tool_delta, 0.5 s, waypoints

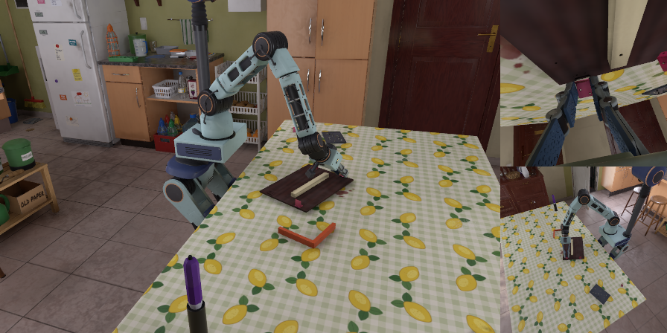R 335 682 1351, 52 66 54, -72 0 69, 22. Base. Camera 726, -1 43 90, 100 3 0

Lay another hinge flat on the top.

R502500505500504500478 B500500500
